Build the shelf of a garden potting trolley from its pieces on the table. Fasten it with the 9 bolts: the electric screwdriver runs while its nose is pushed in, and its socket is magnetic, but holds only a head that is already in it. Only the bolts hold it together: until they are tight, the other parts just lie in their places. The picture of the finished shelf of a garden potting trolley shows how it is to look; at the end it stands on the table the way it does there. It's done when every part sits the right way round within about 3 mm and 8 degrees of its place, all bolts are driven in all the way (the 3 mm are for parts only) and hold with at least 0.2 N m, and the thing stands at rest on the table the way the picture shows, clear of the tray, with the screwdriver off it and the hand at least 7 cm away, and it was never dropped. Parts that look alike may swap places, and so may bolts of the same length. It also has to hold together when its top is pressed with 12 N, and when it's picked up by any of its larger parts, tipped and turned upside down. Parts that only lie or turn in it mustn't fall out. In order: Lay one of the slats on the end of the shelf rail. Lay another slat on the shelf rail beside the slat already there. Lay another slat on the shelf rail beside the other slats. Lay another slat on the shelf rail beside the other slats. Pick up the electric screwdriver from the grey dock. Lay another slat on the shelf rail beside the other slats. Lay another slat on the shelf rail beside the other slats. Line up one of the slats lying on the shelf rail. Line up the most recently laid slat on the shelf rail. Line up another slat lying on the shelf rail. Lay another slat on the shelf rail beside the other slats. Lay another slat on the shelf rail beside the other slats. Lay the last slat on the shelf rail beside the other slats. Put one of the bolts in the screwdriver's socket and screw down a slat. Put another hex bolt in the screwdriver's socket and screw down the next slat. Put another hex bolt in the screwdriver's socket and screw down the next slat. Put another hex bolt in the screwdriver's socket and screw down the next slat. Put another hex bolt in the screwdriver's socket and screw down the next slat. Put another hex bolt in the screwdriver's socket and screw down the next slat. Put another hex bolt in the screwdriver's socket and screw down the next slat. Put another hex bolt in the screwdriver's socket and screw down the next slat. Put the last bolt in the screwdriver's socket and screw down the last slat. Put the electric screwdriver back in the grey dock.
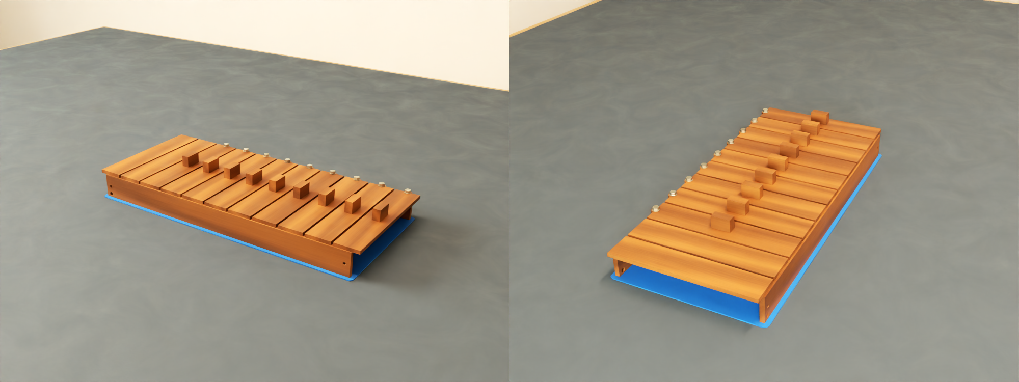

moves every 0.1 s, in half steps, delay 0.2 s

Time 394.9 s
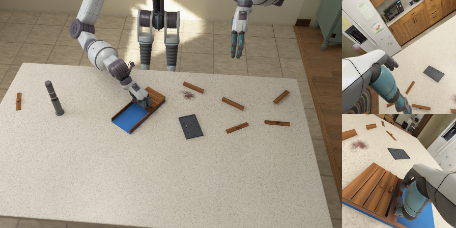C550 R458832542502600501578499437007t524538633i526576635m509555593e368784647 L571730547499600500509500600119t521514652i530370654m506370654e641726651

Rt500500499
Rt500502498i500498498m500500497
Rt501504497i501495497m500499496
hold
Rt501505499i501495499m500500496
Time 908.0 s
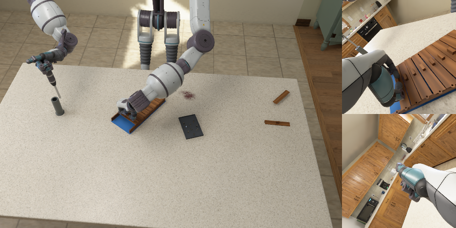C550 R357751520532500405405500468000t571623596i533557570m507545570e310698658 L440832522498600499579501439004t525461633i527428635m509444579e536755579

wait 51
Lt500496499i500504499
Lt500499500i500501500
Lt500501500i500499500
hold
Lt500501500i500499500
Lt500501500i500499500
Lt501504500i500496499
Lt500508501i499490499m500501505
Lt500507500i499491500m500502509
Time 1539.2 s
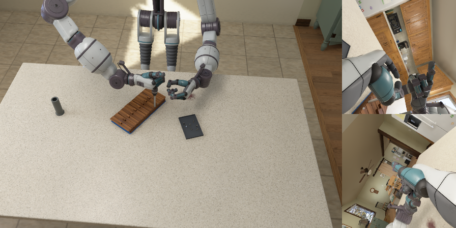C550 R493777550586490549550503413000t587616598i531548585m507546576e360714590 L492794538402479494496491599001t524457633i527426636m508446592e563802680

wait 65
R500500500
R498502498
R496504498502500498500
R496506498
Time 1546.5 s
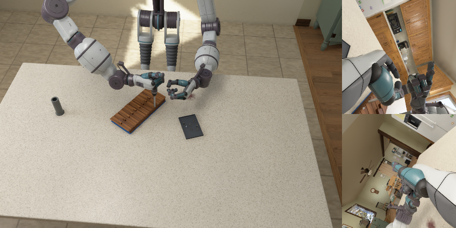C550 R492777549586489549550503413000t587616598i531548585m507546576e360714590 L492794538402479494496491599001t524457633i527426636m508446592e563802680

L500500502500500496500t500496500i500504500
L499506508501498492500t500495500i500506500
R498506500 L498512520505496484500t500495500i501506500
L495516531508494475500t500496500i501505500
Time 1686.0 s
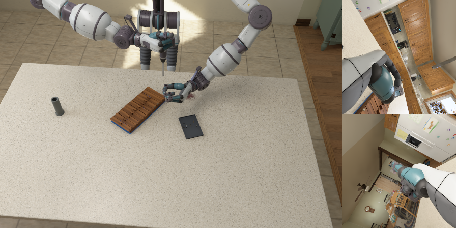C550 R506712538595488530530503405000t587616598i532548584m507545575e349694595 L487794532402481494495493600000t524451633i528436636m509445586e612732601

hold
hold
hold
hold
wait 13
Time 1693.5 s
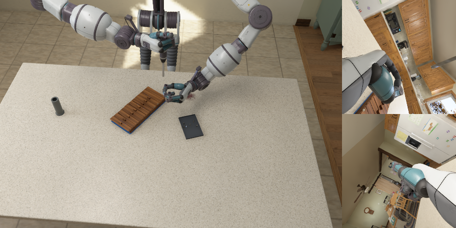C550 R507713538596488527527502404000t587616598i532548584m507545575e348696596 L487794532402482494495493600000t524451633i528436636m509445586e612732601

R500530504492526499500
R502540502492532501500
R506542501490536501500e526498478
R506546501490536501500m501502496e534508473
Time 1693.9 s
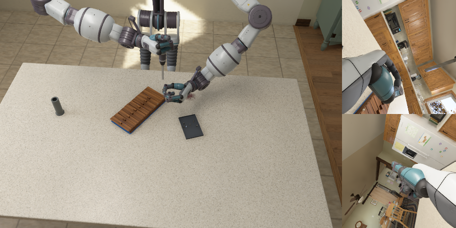C550 R506719538599488511511497401000t587616598i532548584m507545575e348704597 L487794532402482494495493600000t524451633i528436636m509445586e612732601

R502546502490534499500e536522475
R502540504492528499500
R502534504496520500500i500501496 L500498500
R502524502m500502496
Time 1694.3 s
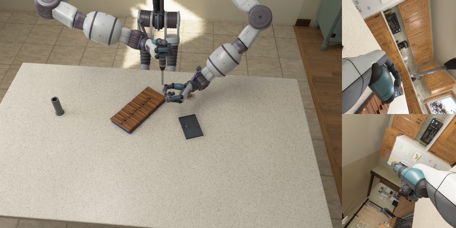C550 R507729537598487486485490402000t587616598i532548584m507545574e354706593 L487794532402481494495493600000t524451633i528436636m509445586e612732601

R502516500498502500500
R502506500
hold
hold
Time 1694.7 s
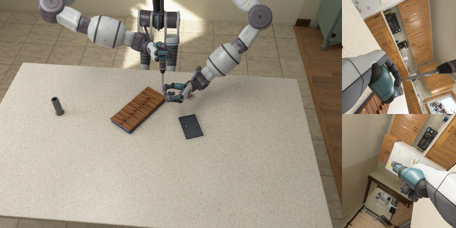C550 R507734537597486480479489403000t587616598i532547584m507545574e357712591 L487794532402482494495493600000t524451633i528436636m509445586e612732601

hold
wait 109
R500500500
R500504500
R500508500
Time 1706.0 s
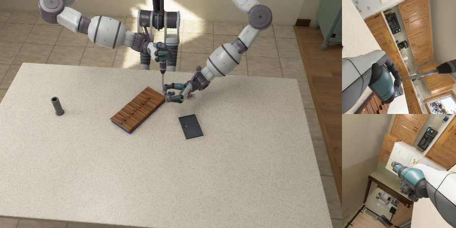C550 R507734537597486480479489403000t587616598i532547584m507545574e357712591 L487794532402481494495493600000t524451633i528436636m509445586e612732601

R500510500
R500508498
R500506498 L500498500
hold
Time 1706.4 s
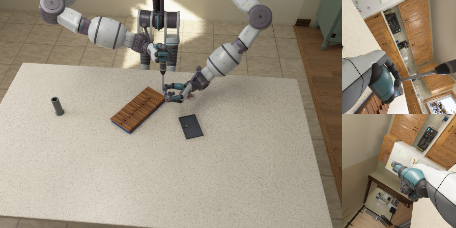C550 R507735537597486480479489403000t587616598i532547584m507544574e357713592 L487794532402482494495493600000t524451633i528436636m509445586e612732601

hold
hold
R500500500
hold
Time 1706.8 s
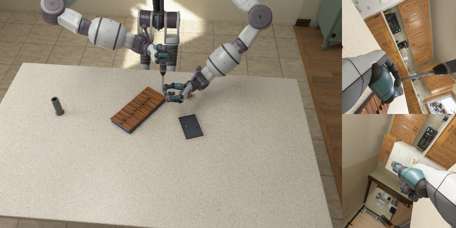C550 R507736536597486480479489403000t587616598i532547584m507544574e357714592 L487794532402482494495493600000t524451633i528436636m509445586e612732601

hold
hold
hold
hold
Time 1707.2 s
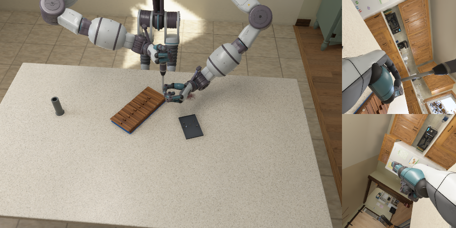C550 R507737536597486480479489403000t587616598i532547584m507544574e358714592 L487794532402481494495493600000t524451633i528436636m509445586e612732601

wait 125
Ri500501496
hold
hold
hold
hold
hold
hold
hold
hold
hold
hold
hold
hold
hold
hold
hold
hold
hold
hold
hold
Lt501498499
hold
hold
hold
hold
hold
hold
hold
Lt500499500
Li500501500
Lt500501500i500499500
hold
Lt500502500i500498500
Lt500504500i499494500m500500502
Lt500506500i499492500m500500503
Lt500506500i499493500m500500504
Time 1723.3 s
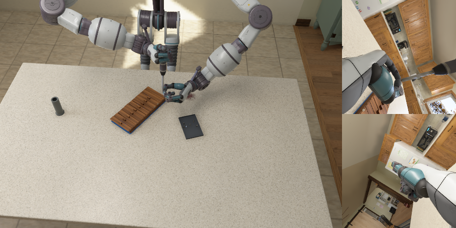C550 R507737536597486480479489403000t586616598i531547584m507544574e358714592 L487794532402481494495493600000t524452633i528435636m509445586e612732601

Lt500503500
Lt500500499m500500503
Lt500499500
hold
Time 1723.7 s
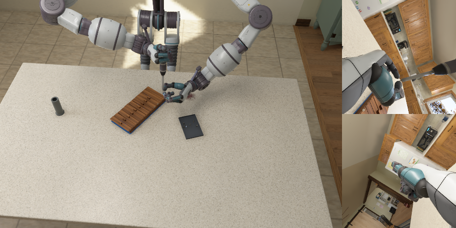C550 R507737536597486480479489403000t586616598i531547584m507544574e358714592 L487794532402481494495493600002t524458633i527427636m509445590e612732601

R498498500
R492492501 Lm499500501
R480488500
R462492499e470480521 Lm500500501
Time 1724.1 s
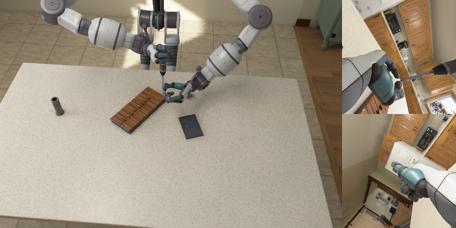C550 R507736536597486480479489403000t586616598i531547584m507544574e357714592 L487794532402481494495493600001t524457633i527426636m509445592e612732601

R450500498502496502500
R452516500502488502500
R460538501504480502500 L498504502
R472554502504470504500e474508522 L500502500
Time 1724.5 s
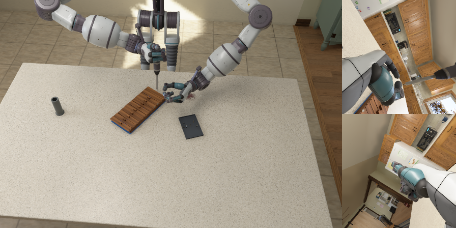C550 R498735536597486482481490402000t586616598i531547584m507544574e351711596 L487794532402481494495493600001t524457633i527426636m509445593e612731601

R480562504506464503500e487502511
R484568503506462503500m500502496e502496498
R484566505506462503500
R486566505506462503500e529472467
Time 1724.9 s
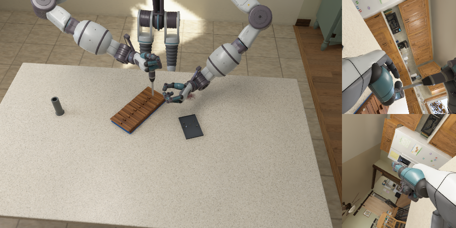C550 R493748538599487504503494400000t586616598i531547584m507544574e346713601 L487794532402482494495493600001t524457633i527426636m509445593e612732601

R488566505506464503500
R492560503504470506500
R494554502502476506500
R496544502502486502500m501502496e534500475
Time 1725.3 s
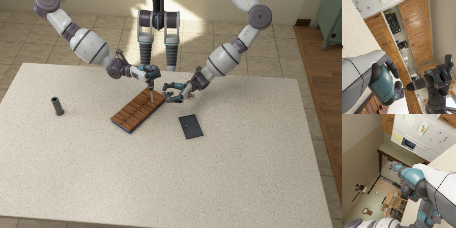C550 R490762540595487529529498404000t586616598i531547584m507544574e351709596 L487794532402481494495493600001t524457633i527426636m509445593e612732601

R498536502500494502500
R500528502
R500516500e500520504
R500508500
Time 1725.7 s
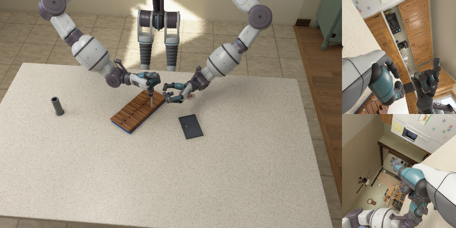C550 R489772541592487537538500407000t586616598i531547584m507544574e358709591 L487794532402481494495493600001t524457633i527426636m509445593e612732601

hold
hold
hold
hold
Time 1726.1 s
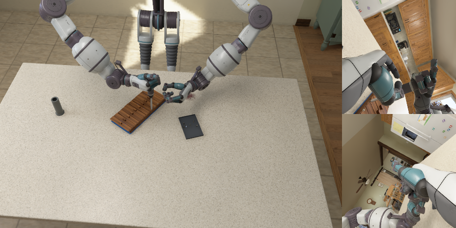C550 R489773541592487537538499407000t586616598i531547584m507544574e358712591 L487794532402482494495493600001t524457633i527426636m509445593e612732601

hold
hold
hold
hold
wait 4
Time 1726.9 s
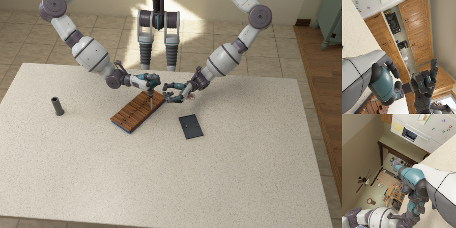C550 R489774541592487537538500407000t586616598i531547584m507544574e358712591 L487794532402481494495493600001t524457633i527426636m509445593e612732601

hold
hold
hold
hold
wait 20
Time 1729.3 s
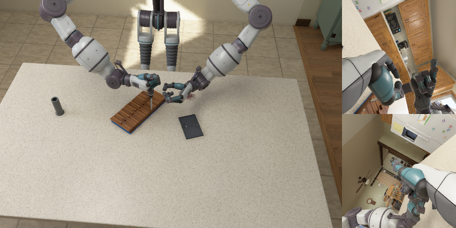C550 R489774541592487537538500407000t586616598i531547584m507544574e358712591 L487794532402481494495493600001t524457633i527426636m509445593e612732601

hold
hold
hold
hold
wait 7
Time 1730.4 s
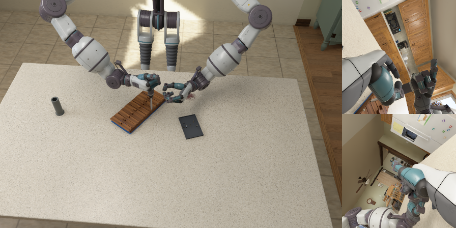C550 R489774541592487537538500407000t586616598i531547584m507544574e358712591 L487794532402481494495493600001t524457633i527426636m509445593e612732601

hold
hold
hold
hold
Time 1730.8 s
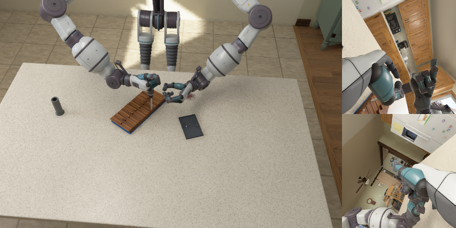C550 R489774541592487537538500407000t586616598i531547584m507544574e358712591 L487794532402481494495493600001t524457633i527426636m509445593e612732601

hold
hold
hold
hold
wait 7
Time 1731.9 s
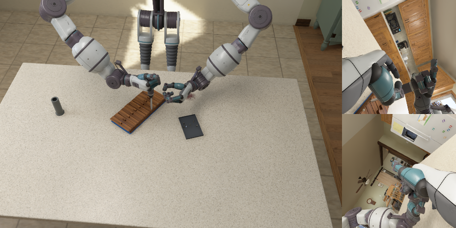C550 R489774541592487537538500407000t586616598i531547584m507544574e358712591 L487794532402481494495493600001t524457633i527426636m509445593e612732601

hold
hold
hold
hold
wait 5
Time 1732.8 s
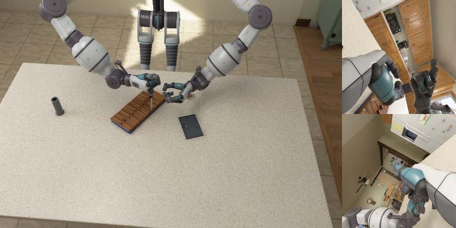C550 R489774541592487537538500407000t586616598i531547584m507544574e358712591 L487794532402481494495493600001t524457633i527426636m509445593e612732601

hold
hold
hold
hold
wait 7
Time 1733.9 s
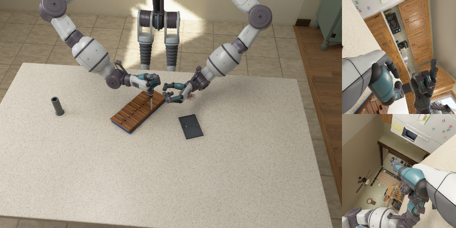C550 R489774541592487537538500407000t586616598i531547584m507544574e358712591 L487794532402481494495493600001t524457633i527426636m509445593e612732601

hold
hold
hold
hold
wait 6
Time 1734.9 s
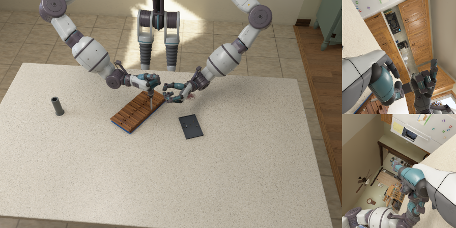C550 R489774541592487537538500407000t586616598i531547584m507544574e358712591 L487794532402481494495493600001t524457633i527426636m509445593e612732601

hold
hold
hold
hold
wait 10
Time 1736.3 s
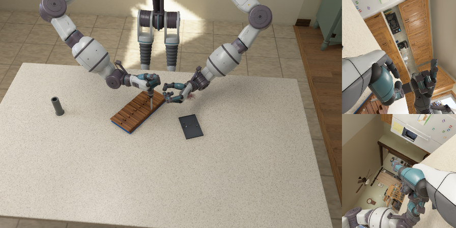C550 R489774541592487537538500407000t586616598i531547584m507544574e358712591 L487794532402481494495493600001t524457633i527426636m509445593e612732601

hold
hold
hold
hold
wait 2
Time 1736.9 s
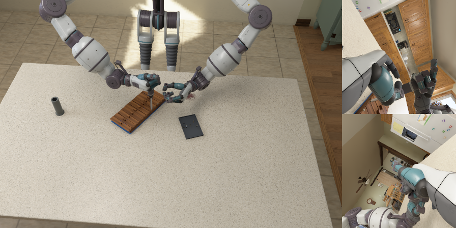C550 R489774541592487537538500407000t586616598i531547584m507544574e358712591 L487794532402481494495493600001t524457633i527426636m509445593e612732601

hold
hold
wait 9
R500500502
R498502504
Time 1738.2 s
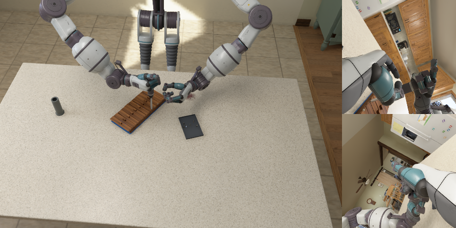C550 R489774541592487537538500407000t586616598i531547584m507544574e358712591 L487794532402481494495493600001t524457633i527426636m509445593e612732601

R496504504
R496502504
R498502504
R500502502
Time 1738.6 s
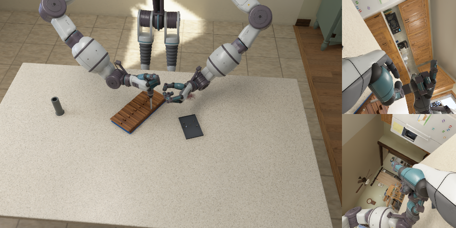C550 R489774542592487537538500407000t586616598i531547584m507544573e357713592 L487794532402482494495493600001t524457633i527426636m509445593e612732601

hold
R500502500
R500502500
hold
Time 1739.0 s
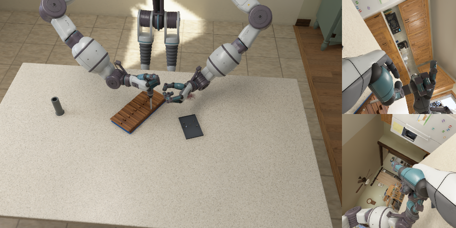C550 R488775542592487537538500407000t586616598i531547584m507544573e357713592 L487794532402482494495493600001t524457633i527426636m509445593e612732601

hold
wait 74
R500502500
R500504500
R500504500
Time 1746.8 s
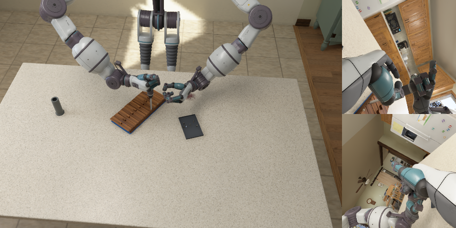C550 R488775542592487537538500407000t586616598i531547584m507544573e357713592 L487794532402481494495493600001t524457633i527426636m509445593e612732601

R500502500
hold
R500502500
hold
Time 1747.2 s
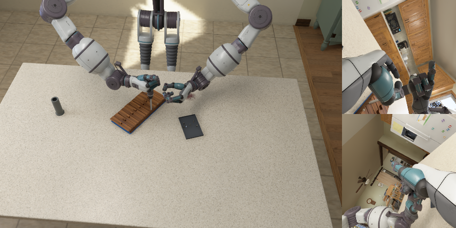C550 R488776542592487537538500407000t586616598i531547584m507544573e358714592 L487794532402482494495493600001t524457633i527426636m509445593e612732601

hold
hold
hold
hold
hold
hold
hold
hold
R500500500
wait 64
R502500502
R502500504
R501500506
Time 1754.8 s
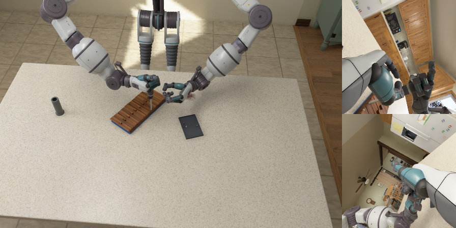C550 R489776542592488537538500407000t586616598i531547584m507544574e358714592 L487794532402481494495493600001t524457633i527426636m509445593e612732601

Rm500502496
hold
hold
hold
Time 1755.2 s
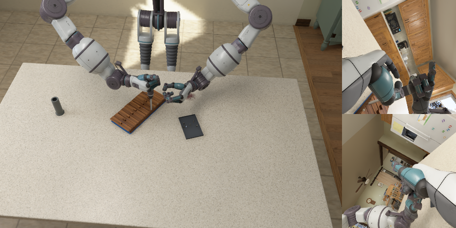C550 R489777543592488537538499407000t586616598i531547584m507544573e357714592 L487794532402481494495493600001t524457633i527426636m509445593e612732601

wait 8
R500500502502500500500
hold
hold
R500500500
hold
hold
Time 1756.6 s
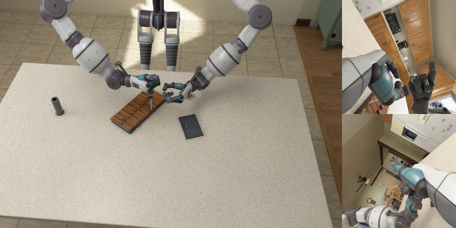C550 R489777543592488538538499407000t586616598i531547584m507544573e358714592 L487794532402481494495493600001t524457633i527426636m509445593e612732601

hold
hold
hold
hold
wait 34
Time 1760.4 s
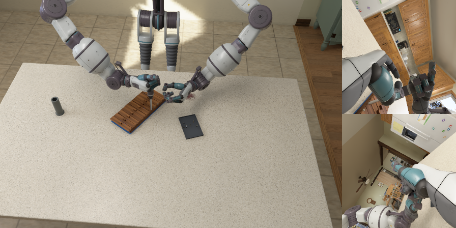C550 R489777543592488538538499407000t586616598i531547584m507544573e358714592 L487794532402481494495493600001t524457633i527426636m509445593e612732601

hold
hold
hold
hold
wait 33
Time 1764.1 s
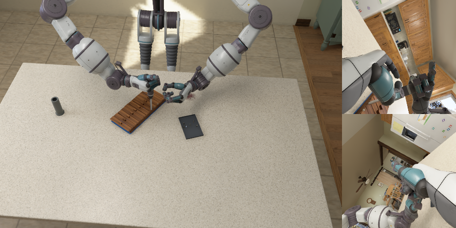C550 R489777543592488538538499407000t586616598i531547584m507544573e358714592 L487794532402481494495493600001t524457633i527426636m509445593e612732601

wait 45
R500500500
R500502498
R500504496502500498500
R500506496i500501496
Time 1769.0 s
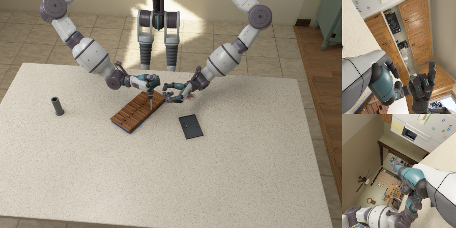C550 R489777543592488538538499407000t586616598i531547584m507544573e358714592 L487794532402481494495493600001t524457633i527426636m509445593e612732601

R500508498502500498500
hold
R500506500
R500506500
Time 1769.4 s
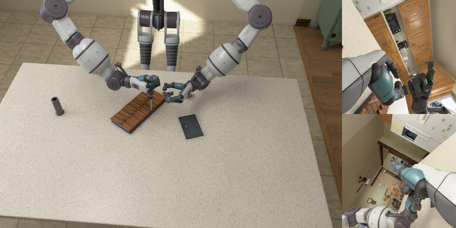C550 R489777542592487538538499408000t586616598i531547584m507544573e358715592 L487794532402481494495493600001t524457633i527426636m509445593e612732601

L500500500500500496500t500497500i500504500
L496502504501498492500t500495500i501506500
L493506509505494488500t500495500
R498506500 L491514515508490479500t500496500i501506499
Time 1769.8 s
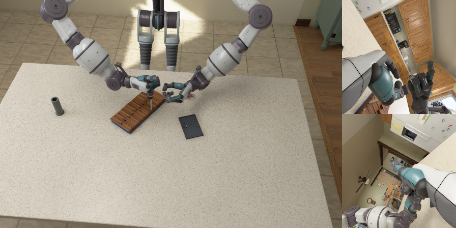C550 R489777542592487538538500407000t586616598i531547584m507544573e358715591 L487794533402483494495493600000t524456633i527428636m509445593e612732601

R498506502502500496500 L488516519512488471500t500496500e519486512
R500506502 L484516521511486467500t500496500i500502500
L482516522511486467500t500499499i500502499m500500499
L482518522513488467500t500499499i500503499m500500497
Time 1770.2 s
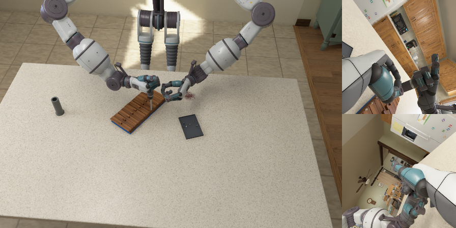C550 R489777542592487538538499407000t586616598i531547584m507544573e358715592 L485798536401501486486488598000t524451634i528434636m509445593e615730604

L480518522513488465500m500501496e487470471
L480518520513486465500m500500496
L480520520513486465500m500500497
L478520522513486465500m500500498
